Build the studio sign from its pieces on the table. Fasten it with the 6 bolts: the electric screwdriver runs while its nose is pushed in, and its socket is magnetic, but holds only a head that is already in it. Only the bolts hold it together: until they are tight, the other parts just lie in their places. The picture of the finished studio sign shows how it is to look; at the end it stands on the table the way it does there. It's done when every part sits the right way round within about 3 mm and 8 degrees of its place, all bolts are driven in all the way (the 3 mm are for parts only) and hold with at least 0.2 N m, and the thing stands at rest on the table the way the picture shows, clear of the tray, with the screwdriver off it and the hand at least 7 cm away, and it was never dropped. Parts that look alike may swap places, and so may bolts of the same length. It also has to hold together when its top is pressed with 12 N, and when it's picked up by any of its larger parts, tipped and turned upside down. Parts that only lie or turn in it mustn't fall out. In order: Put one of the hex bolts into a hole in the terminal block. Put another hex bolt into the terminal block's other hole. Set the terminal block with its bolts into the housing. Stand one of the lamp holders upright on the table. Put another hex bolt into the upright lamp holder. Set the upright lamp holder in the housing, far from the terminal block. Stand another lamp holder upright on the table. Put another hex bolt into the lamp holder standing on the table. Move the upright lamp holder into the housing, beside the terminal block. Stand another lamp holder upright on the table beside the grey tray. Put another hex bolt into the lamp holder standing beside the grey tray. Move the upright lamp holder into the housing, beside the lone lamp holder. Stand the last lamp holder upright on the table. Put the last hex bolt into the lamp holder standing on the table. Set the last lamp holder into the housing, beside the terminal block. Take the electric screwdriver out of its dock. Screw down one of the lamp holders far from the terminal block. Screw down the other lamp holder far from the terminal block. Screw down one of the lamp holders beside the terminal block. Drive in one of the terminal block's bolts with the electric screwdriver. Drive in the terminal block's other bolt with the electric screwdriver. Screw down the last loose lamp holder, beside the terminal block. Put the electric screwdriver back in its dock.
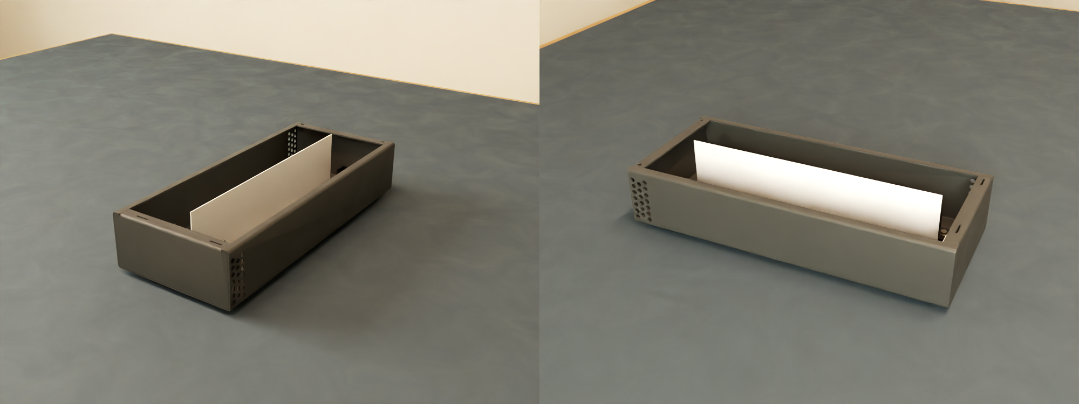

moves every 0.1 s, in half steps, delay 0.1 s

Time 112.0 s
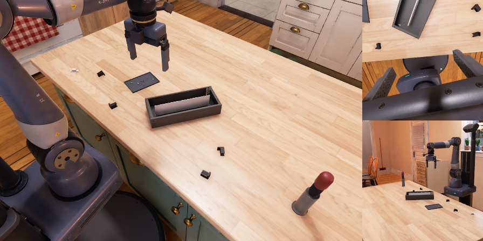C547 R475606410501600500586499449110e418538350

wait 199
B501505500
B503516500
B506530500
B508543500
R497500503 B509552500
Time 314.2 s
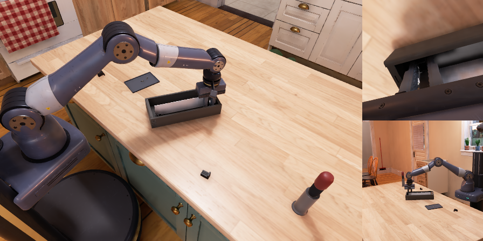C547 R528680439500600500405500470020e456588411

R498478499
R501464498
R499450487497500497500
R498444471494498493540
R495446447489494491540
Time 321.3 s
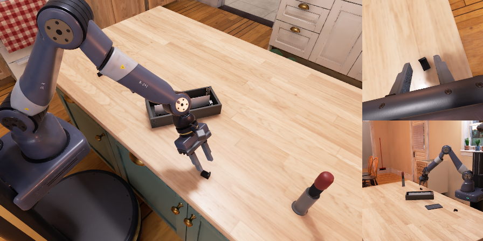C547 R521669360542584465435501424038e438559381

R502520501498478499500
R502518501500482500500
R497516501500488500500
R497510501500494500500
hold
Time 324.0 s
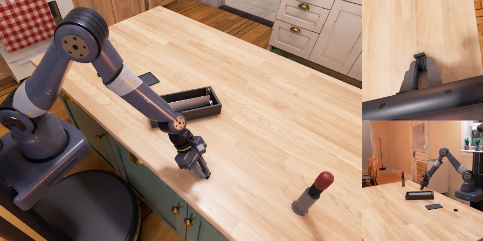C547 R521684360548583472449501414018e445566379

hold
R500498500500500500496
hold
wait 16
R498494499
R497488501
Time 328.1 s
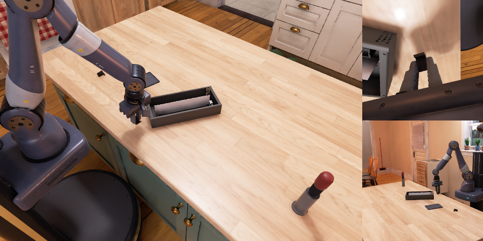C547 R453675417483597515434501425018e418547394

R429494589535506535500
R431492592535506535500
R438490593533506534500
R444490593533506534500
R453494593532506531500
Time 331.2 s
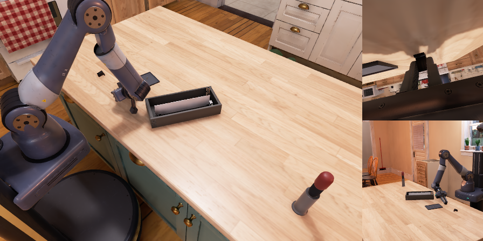C547 R425681465441555560429500430018e438568417

R499498497500500500507
hold
R500500500
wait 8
R498498499
R498492499
R498482499
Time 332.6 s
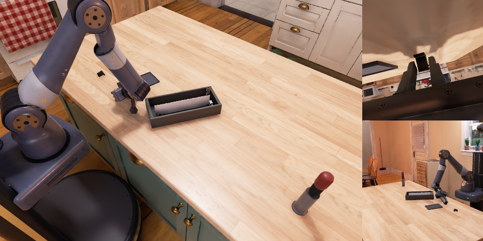C547 R425681465441555560429500430025e438568417

R498470499
R502460501503498499500
R511456509505490498500
R524456521506480496508
R534466537507468494500
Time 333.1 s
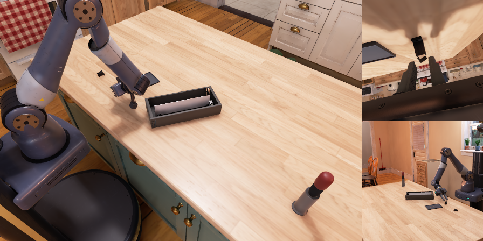C547 R425673466440554559431502428025e433563415

R541476551507454494500
R550490556502444494500
R558504558497438492500
R559516554494442489500
R555524550490452487500
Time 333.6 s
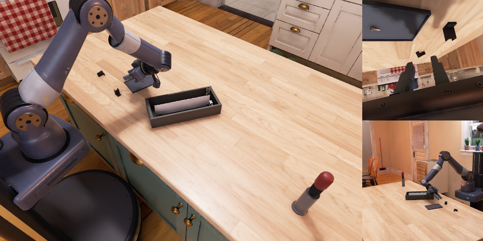C547 R438668479423557529469507405033e437573426

R542530538491466490500
R531532524492478492500
R519530512495488496500
R507522503498496499500
R503512499
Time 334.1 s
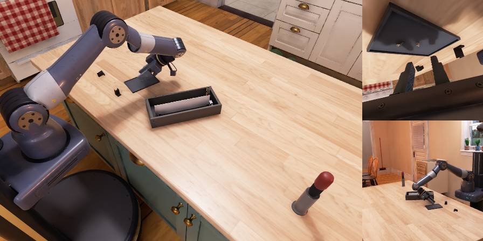C547 R449676488424565500499500400033e441593439

hold
hold
R498498499
hold
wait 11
R501500498500500500479
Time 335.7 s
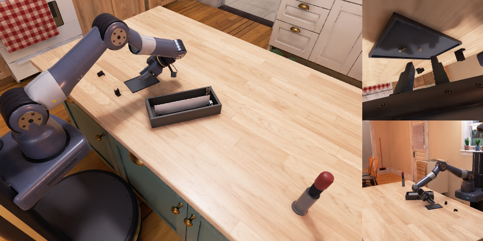C547 R449678488424564500499500400033e442595439

R503504499
R503508497501498498500
R506508496
R506508496500500500500
R503510497
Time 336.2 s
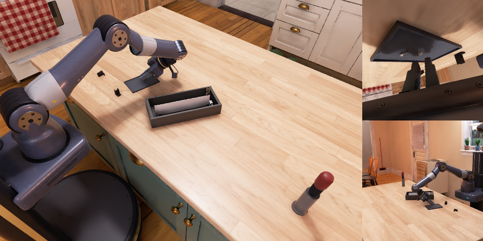C547 R450679488424565500500500400012e442596440

R502508496
R501506498
R501504498
R499504497
R499504497
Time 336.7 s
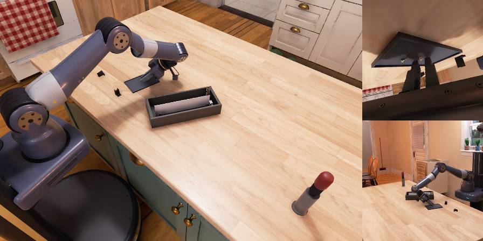C547 R451682488424565500500500400012e443598440

R501506498
R501506498
R501504498
R498498499
hold
hold
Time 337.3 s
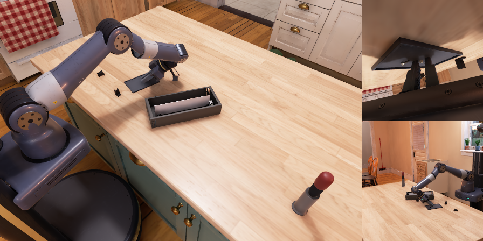C547 R451683488424565500500500400012e444599440

hold
hold
hold
R501498498500500500495
hold
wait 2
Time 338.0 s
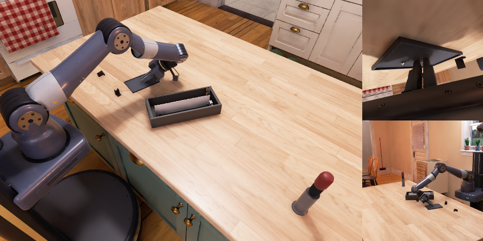C547 R451683488424565500500499400006e444599440

R498500499
R498500499500500500497
hold
hold
R499500497501500498507
hold
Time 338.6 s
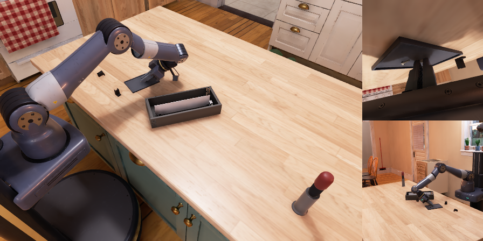C547 R451683488424565500500499400005e444599440

hold
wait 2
R498498499
R498492499
R496484498507496499500
R493474495519490497500
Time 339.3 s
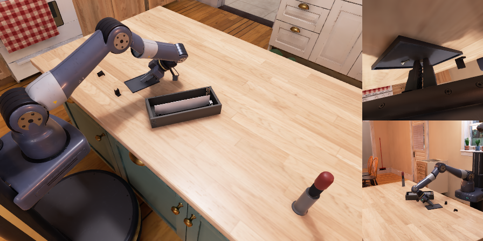C547 R451682488424565500500500400006e443598440

R490468489528484495500
R484464482541476492500
R479468478550470489500
R476470474557466485500
R475476472558464482500
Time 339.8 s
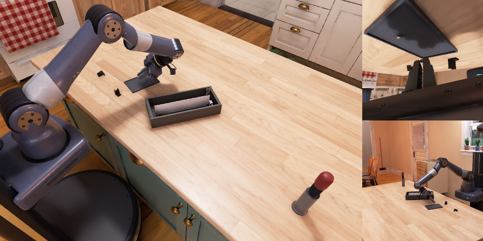C547 R448674484427568507519530407006e439584435

R473480473557460479500
R474484475556458476500
R475488476552458475500
R479490473551458472500
R480494472550456470500
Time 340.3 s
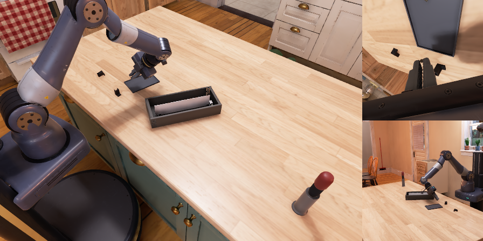C547 R441670478436574520557563447006e432568426

R480496470547454468500
R480498472543452466500
R480498472541452466500
R482498472539450465500
R482500472537450464500
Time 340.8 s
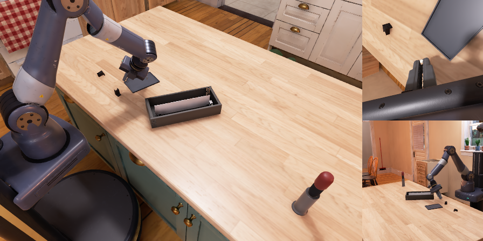C547 R435669471449581529585552505006e423557418

R481504474535448461500
R481508474529450463500
R482512477525452467500
R485516480521460472500
R489518486514470478500
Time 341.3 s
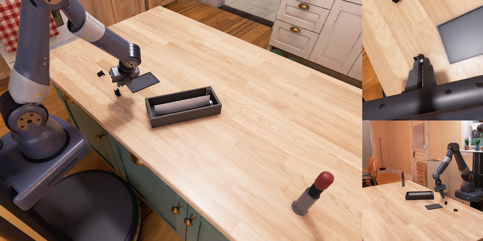C547 R430671464462586534581513557006e416551412

R492516492508482486500
R494514498502492494500
R497510501501496498500
hold
hold
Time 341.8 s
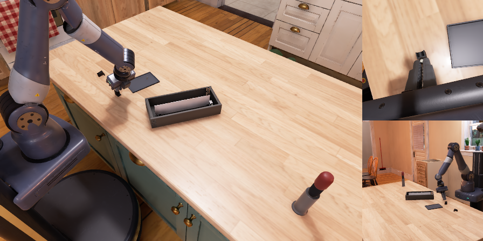C547 R428675462467588534571500570006e416551413

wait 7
R499502497
R498506499
R498508499
R501510498
R501510498
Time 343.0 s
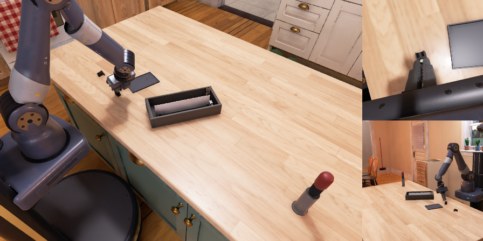C547 R428676462467588534571500570006e416552414

R503510499
R500510500
R499508497
R499508497
R499508497
